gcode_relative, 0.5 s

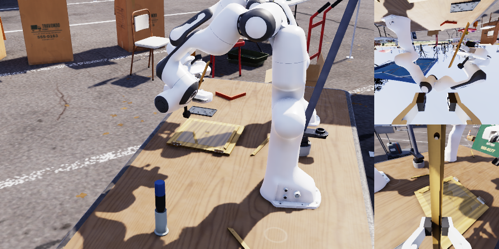R 518 -195 228, -71 56 -43, 60 80 4, 13. L 459 99 283, -22 -97 -12, 97 -23 4, 32. Camera 34 1705 901, 25 -87 -43, -96 -28 0

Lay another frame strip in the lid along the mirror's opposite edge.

T1 G91 G1 X-25.5 Y99.4 Z15.3 A9.2 B10.5 C-27.0 S11.6
T2 G91 G1 X8.6 Y-18.4 Z14.3 A-5.0 B2.7 C10.6 S32.1
